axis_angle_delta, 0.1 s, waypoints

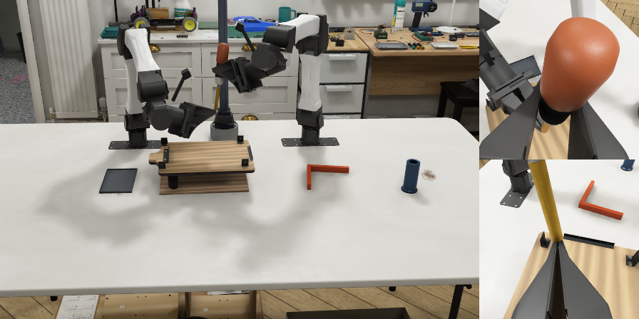R 292 -42 212, -25 90 -37, 92 34 20, 2. L 255 -22 330, -30 -85 -44, -85 45 -28, 29. Camera 1876 -40 835, -90 5 -44, 5 100 0

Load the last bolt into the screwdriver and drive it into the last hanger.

right position: -0.3 -0.1 0.1; rotation: -0.81 -0.58 -0.12 0.4; gripper: 0.0
left position: -0.1 -0.1 0.0; gripper: 1.9
